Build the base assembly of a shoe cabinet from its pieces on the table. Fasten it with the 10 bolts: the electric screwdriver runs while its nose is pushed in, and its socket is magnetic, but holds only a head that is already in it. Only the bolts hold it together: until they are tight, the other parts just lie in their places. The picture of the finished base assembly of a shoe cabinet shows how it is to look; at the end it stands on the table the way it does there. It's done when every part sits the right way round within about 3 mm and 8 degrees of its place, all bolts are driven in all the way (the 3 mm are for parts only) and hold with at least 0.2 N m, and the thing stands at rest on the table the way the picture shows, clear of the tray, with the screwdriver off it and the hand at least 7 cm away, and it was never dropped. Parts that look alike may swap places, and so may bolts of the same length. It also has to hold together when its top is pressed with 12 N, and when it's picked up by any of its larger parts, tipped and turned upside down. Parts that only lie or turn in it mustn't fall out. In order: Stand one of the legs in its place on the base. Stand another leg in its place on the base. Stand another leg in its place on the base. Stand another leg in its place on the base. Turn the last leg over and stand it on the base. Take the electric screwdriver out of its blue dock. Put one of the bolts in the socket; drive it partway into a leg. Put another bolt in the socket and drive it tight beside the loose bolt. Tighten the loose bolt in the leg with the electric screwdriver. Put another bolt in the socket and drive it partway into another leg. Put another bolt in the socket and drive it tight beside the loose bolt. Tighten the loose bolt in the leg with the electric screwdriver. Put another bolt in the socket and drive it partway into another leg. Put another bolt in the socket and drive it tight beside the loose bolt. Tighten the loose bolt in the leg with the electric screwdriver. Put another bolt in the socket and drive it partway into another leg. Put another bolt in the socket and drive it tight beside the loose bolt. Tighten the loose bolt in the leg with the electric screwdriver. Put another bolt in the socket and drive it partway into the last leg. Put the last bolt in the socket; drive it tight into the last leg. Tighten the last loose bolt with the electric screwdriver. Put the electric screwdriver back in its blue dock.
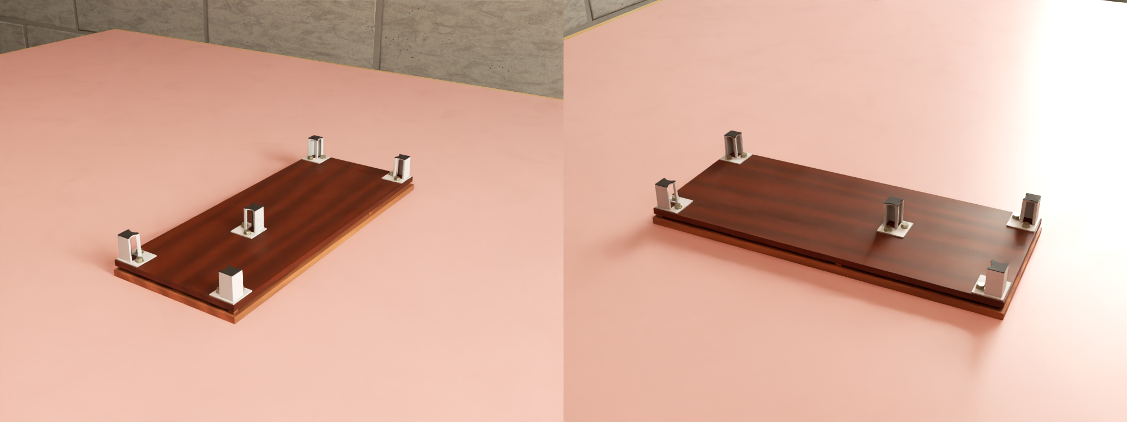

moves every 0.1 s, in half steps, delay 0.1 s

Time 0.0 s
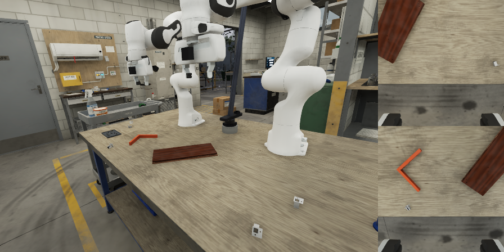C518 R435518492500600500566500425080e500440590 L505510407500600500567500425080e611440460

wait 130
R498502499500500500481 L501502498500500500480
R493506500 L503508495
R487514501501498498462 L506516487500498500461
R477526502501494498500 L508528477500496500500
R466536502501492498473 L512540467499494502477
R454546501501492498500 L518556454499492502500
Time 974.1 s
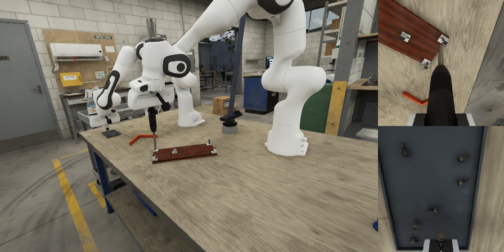C518 R343597563502600497424500435002e430469563 L455546440480595522426499433028e572448440

R580480442482498484500
R591488437480498483500
R595490435480498483500
R596492433479498481500 L500498500
R593492434480498480500
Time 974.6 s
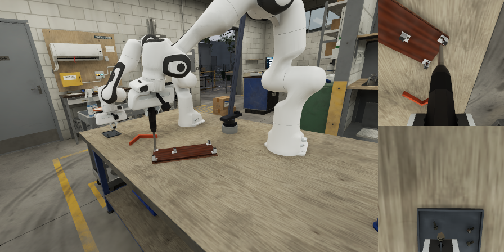C518 R367592546516597481425499434002e441458566 L455546440480595522426499433028e572448440

R590492434480496480500
R590490434480496480500
R590490434479498481500
R593488434480498483500
R595488435481498481500
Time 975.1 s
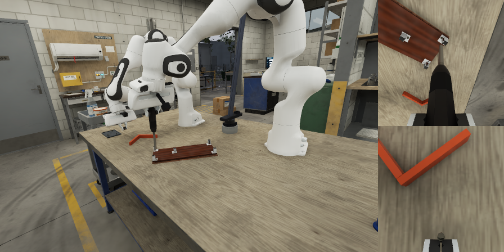C518 R391589529532588464427499432002e447453567 L455546440480595522426499433028e572448440

R593488434480498480500
R591490433480498480500
R591488433479498481500
R592488431481498481500 L504494505500502500500
R592490431481496481500 L511488512500504500500
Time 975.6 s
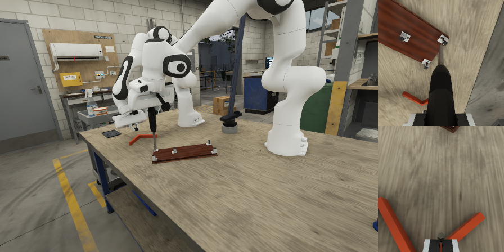C518 R415586512546574451428499431002e452451565 L455546440480595522425499433028e572448440

R592490431480496480500 L521478526498506499500
R590488434479498481500 L534468539498508499500
R589488436480498483500 L546458554498512499500
R589490436481498481500 L554448564498516499500
R590490434480498480500 L558446569497518498500
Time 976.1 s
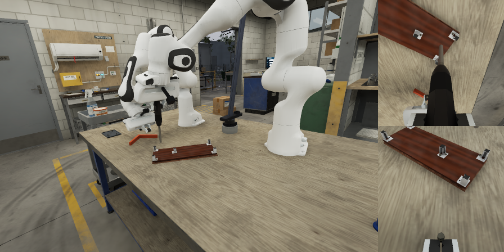C518 R439584495558557442429500429002e454451561 L463539449481596522420499439028e583443449

R593490434480498480500 L557446566497518498500
R593488434481498481500 L552458560498514496500
R591486437483498482500 L542474549499512497500
R584488440484498485500 L529492536499508497500
R576492445485500486500 L516504520498506499500
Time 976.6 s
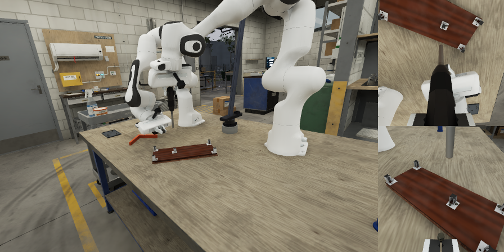C518 R461581479567538436431500428002e454454555 L475529464486596522414499450028e595440459

R565496451490500489500 L508510510
R549496461494500494500 L503512502
R532498469497500498500 L502508501
R520502480
R511504490 L500498500
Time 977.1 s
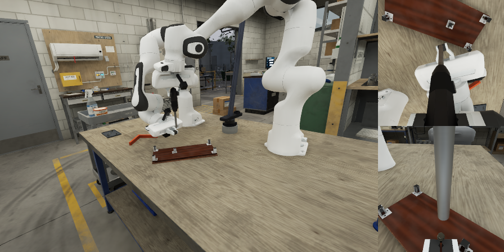C518 R477579467570527434431500427002e454457548 L478531467487597522412499452028e596440460

R503500495
hold
hold
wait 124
L500502500
L503510499502500501500
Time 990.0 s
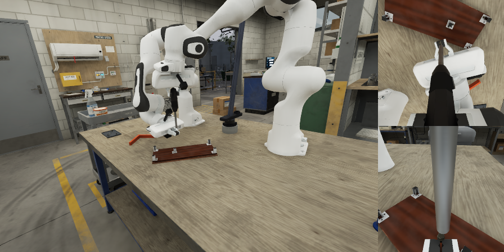C518 R478580466570527434431500427002e454458548 L478531467487597522412499452028e596440460

L506520499
L504518498502500501500
L503508499
hold
hold
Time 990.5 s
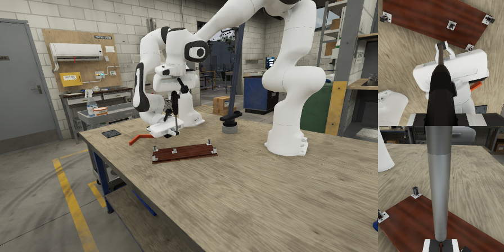C518 R478580466570527434431500427002e454458548 L479535466486596523412499452028e595440459

hold
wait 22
L501500498
L503500495502502501500
L503500495
L501502498
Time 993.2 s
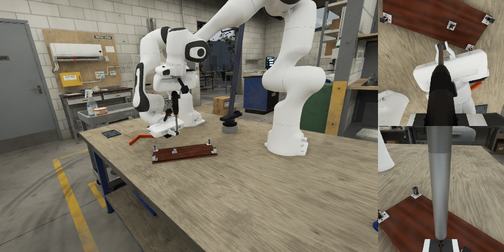C518 R478580466570527434431500427002e454458548 L479535466486596524412498453028e596440459

hold
L500502500
hold
L500502500
hold
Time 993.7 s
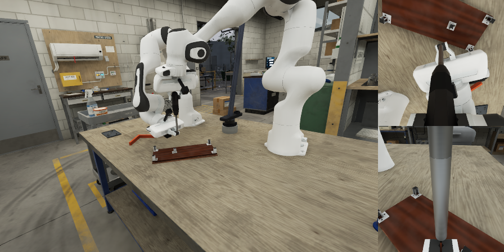C518 R478580466570527434431500427002e454458548 L479535466486596524412498453028e595440459

hold
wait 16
L500500500500498500500
L501500498500486500500
L503500499500472500500
L502498501500460500500
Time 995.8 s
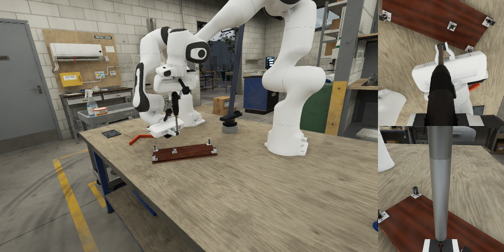C518 R478580466570527434431500427002e454458548 L479536466483596522417499444028e596440460

L499498502501454498500
L500496500501448498500
L500498500503446499500
L502496501501444498500
L500496500501442498500e507502522
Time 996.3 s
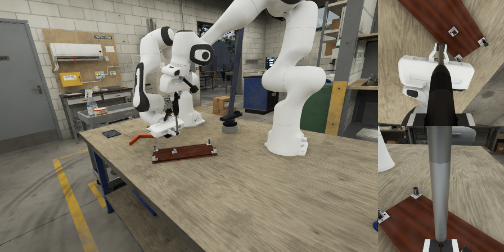C518 R478580466570527434431500427002e454457548 L479536466476596514448500415028e599440462

L500496500501444498500
L500498500503446499500
L502498501503446499500
L502498501501450498500
hold
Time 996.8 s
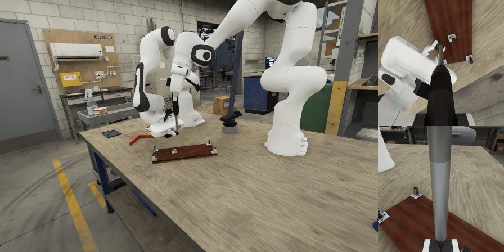C518 R478580466570527434431500427001e454458548 L479536466472596500502501400028e601441468

L500498500503506499500
L500498500501534498500
L499498502500548500500
L500498500500556500500
L500498500500558500500
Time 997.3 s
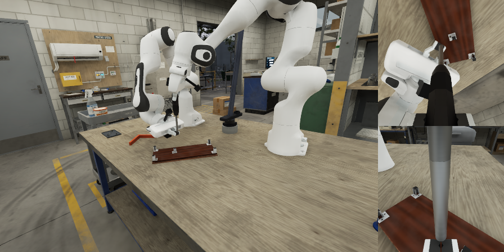C518 R478580466570527434431500427002e454458548 L479536466473596508473500404028e600440465

L500498500500556500500
L500498500500556500500
L500498500500558500500
L500498500500558500500
L500498500500554500500
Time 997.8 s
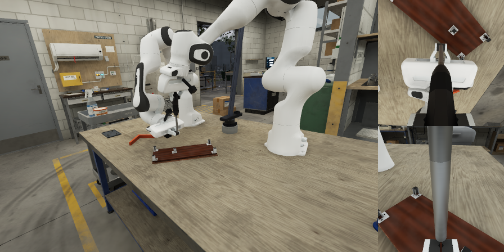C518 R478580466570527434431500427001e454458548 L479536466480596520427499431028e597440461

L500498500500546500500
L500498500500528500500
hold
hold
hold
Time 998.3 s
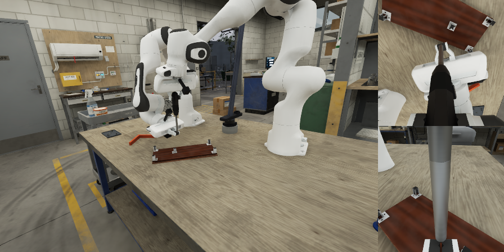C518 R478580466570527434431500427002e454458548 L479536466485596523414498449028e596440459

L501498498501502498500
hold
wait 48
L500498500
R500500500500500500514
R500502500500500500512 L501496498500502500500
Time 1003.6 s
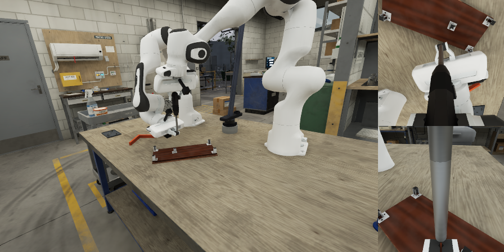C518 R478580466570527434431500427002e454458548 L479536466485596524414499450028e596440459

hold
R500500500
hold
R498500503 L500496500
R493502507 L498490499500498500500
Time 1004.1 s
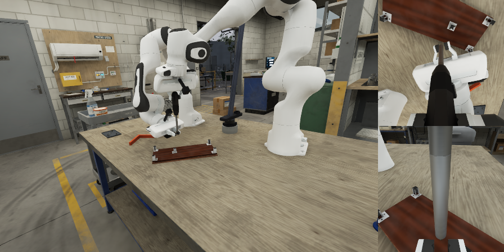C518 R478580466570527434431500427014e454458548 L479535466485596524413499450028e596440459

R490504508502506501500 L495482497500492500500
R492508505505512503500 L490478493500484500500
R500512500509522508500 L483480489500474500500
R507518493512532510500 L477482485500462500500
R517522485517542514500 L471486482500452500500
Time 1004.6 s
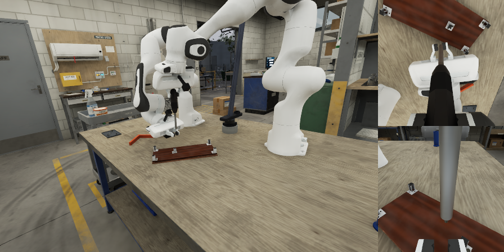C518 R476581468563531429425500434014e455457549 L477532464483596522419499441028e596440459

R524528477522550514500 L468492477498442499500
R529530474523550512500 L462498473498438499500
R527536477523544508500 L461500472500436500500
R524538482518534505500 L461502472500436500500
R518538488512524503500 L461500475500438500500
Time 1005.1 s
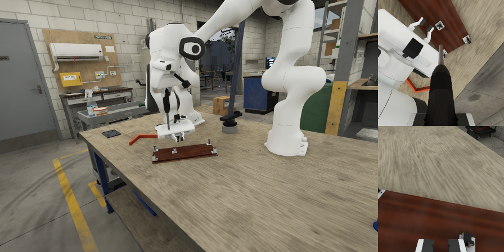C518 R482589462527550418405500469014e463456544 L468530458475596510460500408028e592441457

R509534494508514503500 L461498475500438500500
R504528498 L463496476500436500500
R500520500 L463496476500436500500
R500512500 L462498478502436501500
R500506500 L465504477502440501500
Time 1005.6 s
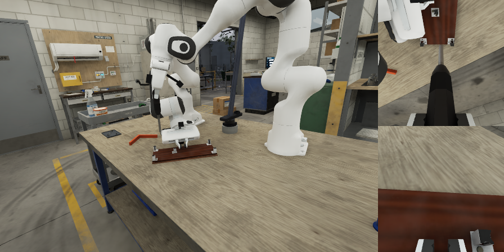C518 R484597460516555418402500480014e463462537 L457530451475597493524500403028e581443449

R500506500 L468512477500444500500
R500506500 L474526481501454498500
L480542487500464500500
R500504500 L487558491500476500500
R499506497 L493566496500488500500e466520475
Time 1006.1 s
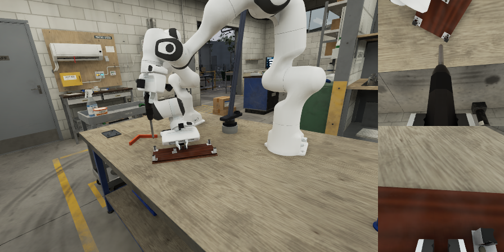C518 R484598461517555418402500480014e463463536 L450537446480597484563500422028e571448444

L498562499502496501500
L500550500
R502508501 L499536502
L500524500
R501508503 L500510500
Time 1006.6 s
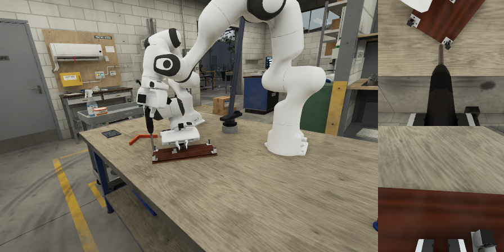C518 R484598460517555418402500480014e463463536 L450550445481597484566501425028e566452440

hold
hold
hold
hold
hold
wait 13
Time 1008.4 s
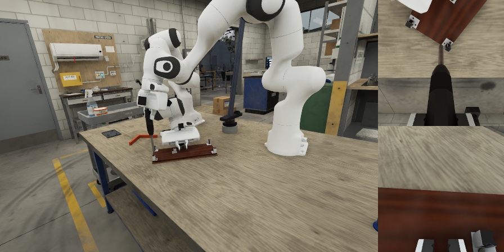C518 R484598460517555418402500480014e463463536 L450551445481597484566501425028e565452440

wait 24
L499506497498500499500
L498522492496500500500
L499534487
L501526491
hold
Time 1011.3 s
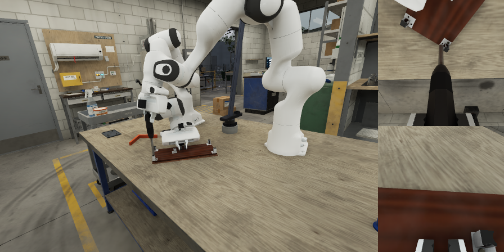C518 R484598460517555418402500480014e463463536 L449556444481597482566499425028e563453439

hold
hold
hold
hold
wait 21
L498500499
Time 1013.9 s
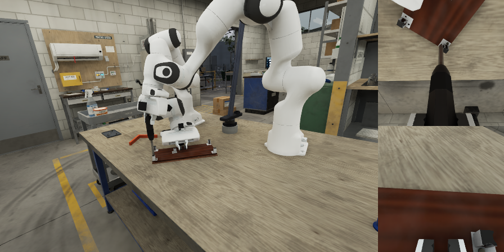C518 R484598460517555418402500480014e463463536 L450557443481597482566499425028e563454439

L498504496499498497500
L498506496
L500508500
hold
hold
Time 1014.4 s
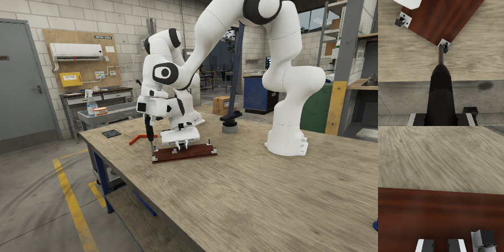C518 R484598460517555418402500480014e463463536 L449558443482597482566498425028e562454438

hold
hold
hold
hold
L500500500
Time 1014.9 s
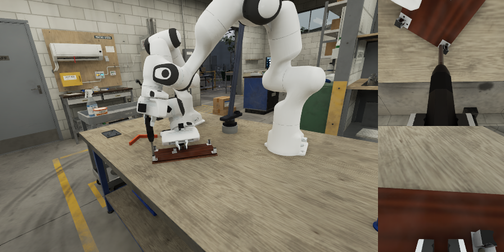C518 R484598460517555418402500480014e463463536 L449559443482597482566498425028e562455438

hold
L500502500
hold
L500502500
hold
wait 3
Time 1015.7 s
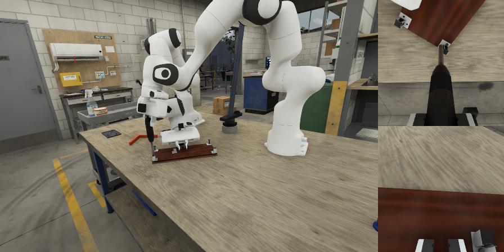C518 R484598460517555418402500480014e463463536 L449559443482597482566498425028e561455438

hold
hold
hold
Le499496531
hold
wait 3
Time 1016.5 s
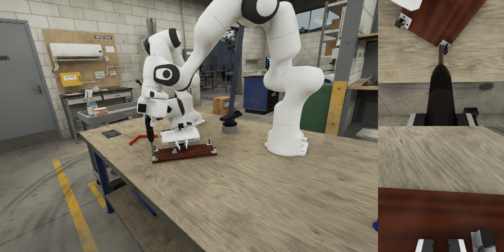C518 R484598460517555418402500480014e463463536 L449559443482597482566499425028e561454442

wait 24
L500502500
L500506500
L500510500
L501510498
L501508498
L501508498
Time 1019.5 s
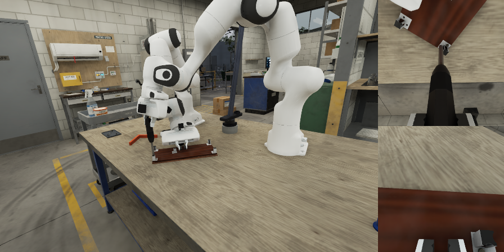C518 R484598460517555418402500480014e463463536 L449559443482597482566499425028e561454442

L500510500
hold
hold
L501508498
hold
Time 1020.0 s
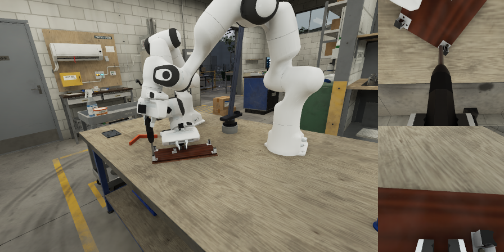C518 R484598460517555418402500480014e463463536 L449560443482597482566498425028e561455442

hold
hold
hold
L501510498
hold
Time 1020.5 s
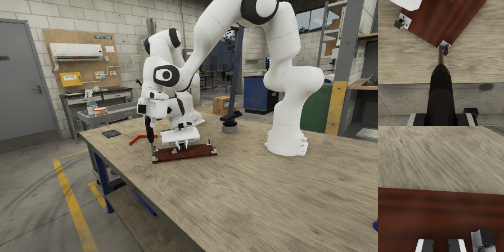C518 R484598460517555418402500480014e463463536 L449560443482597482566499425028e561455442

hold
hold
hold
L500510500
hold
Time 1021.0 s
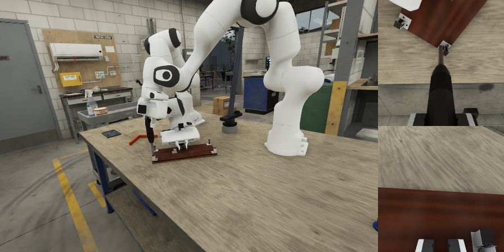C518 R484598460517555418402500480014e463463536 L449560443482597482566499425028e561455442

hold
hold
hold
hold
L501510498
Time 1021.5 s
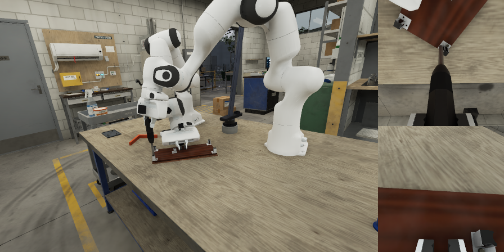C518 R484598460517555418402500480014e463463536 L449560443482597482566498425028e560455442

hold
hold
L501508498499500502500
hold
hold
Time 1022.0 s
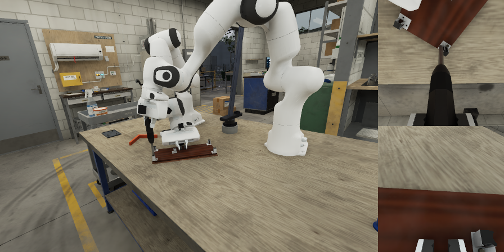C518 R484598460517555418402500480014e463463536 L449560443482597483566499425028e560455442

L500508500
hold
hold
hold
L500508500
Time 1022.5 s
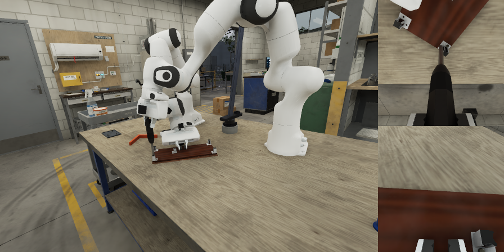C518 R484598460517555418402500480014e463463536 L449561443482597482567499425028e560455442

hold
Le496500528
hold
hold
hold
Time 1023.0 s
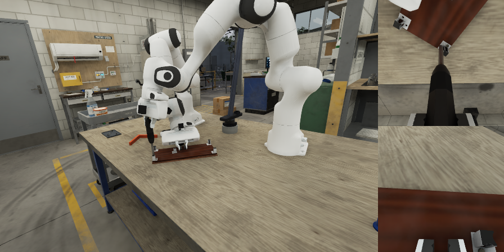C518 R484598460517555418402500480014e463463536 L449561443482597482566499425028e560454445

L500506500
L500502500
L500496500
L500488500
L501478498
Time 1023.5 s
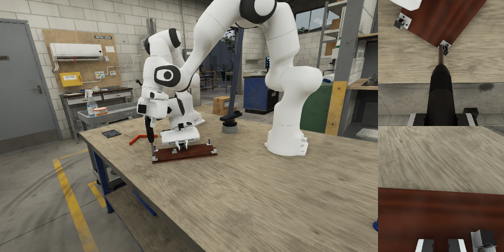C518 R484598460517555418402500480014e463463536 L449560443482597482566499425028e561454445

L502464497500500500500
L509462494
L518472490500500500500
L520486487
L515494491
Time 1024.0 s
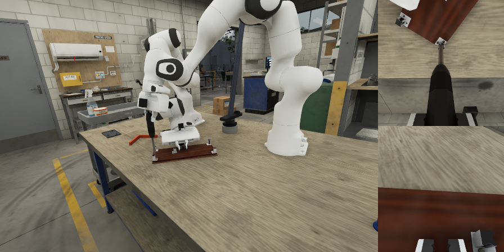C518 R484598460517555418402500480014e463463536 L452553441481597483566499425028e565451446

L510498495
hold
hold
hold
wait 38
L500506500
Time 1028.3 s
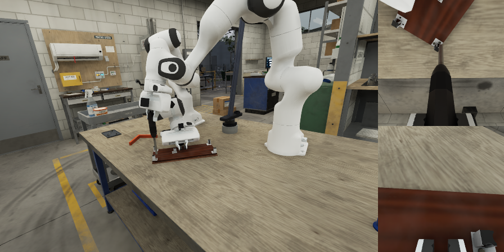C518 R484598460517555418402500480014e463463536 L454553440481597483566499425028e567450446

L498522499501500503500
L498530499500500504500
L500520500
L499504502
hold
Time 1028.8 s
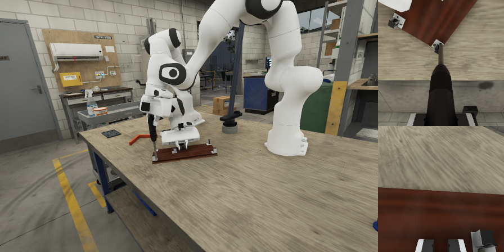C518 R484598460517555418402500480014e463463536 L453557440479596482566500425028e565451445

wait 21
L502502501
L501506503500502500500
L501510503
L499510502
L500510500
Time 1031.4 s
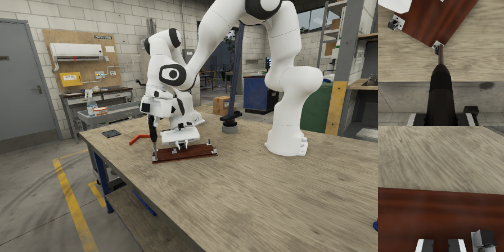C518 R484598460517555418402500480014e463463536 L453559441479596483566501424028e565451445

L500512500
hold
hold
L503510499
hold
